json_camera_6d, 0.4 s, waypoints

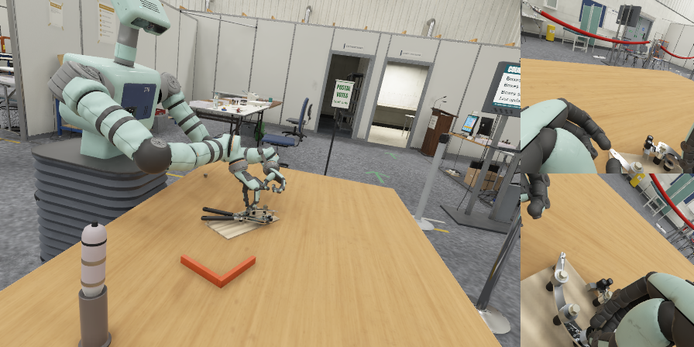R -37 103 981, -14 94 31, 79 29 -54, 1, tips 13 33 104, 20 47 105, 5 47 105. L 35 65 1059, -46 66 -60, -88 -25 39, 4, tips 14 -27 91, 15 -52 92, 5 -36 62. Base. Camera 449, 14 -94 -30
{"right": {"position": [-0.037, 0.103, 0.981], "rotation": [0.596, -0.167, 0.786, 0.791, 0.291, -0.538], "gripper": 0.001, "thumb": [0.013, 0.033, 0.104], "index": [0.020, 0.047, 0.105], "middle": [0.005, 0.047, 0.105]}, "left": {"position": [0.035, 0.065, 1.059], "rotation": [-0.106, -0.711, -0.695, -0.883, -0.254, 0.394], "gripper": 0.004, "thumb": [0.014, -0.027, 0.091], "index": [0.015, -0.052, 0.092], "middle": [0.005, -0.036, 0.062]}, "base": [0.000, 0.000, 0.000]}

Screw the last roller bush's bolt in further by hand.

{"right": {"position": [-0.038, 0.103, 0.981], "rotation": [0.595, -0.167, 0.786, 0.791, 0.291, -0.538], "gripper": 0.013, "thumb": [0.013, 0.026, 0.105], "index": [0.020, 0.051, 0.105], "middle": [0.005, 0.052, 0.105]}, "left": {"position": [0.035, 0.065, 1.059], "rotation": [-0.106, -0.711, -0.695, -0.883, -0.254, 0.394], "gripper": 0.005, "thumb": [0.014, -0.027, 0.091], "index": [0.015, -0.052, 0.092], "middle": [0.005, -0.036, 0.062]}, "base": [0.000, 0.000, 0.000]}
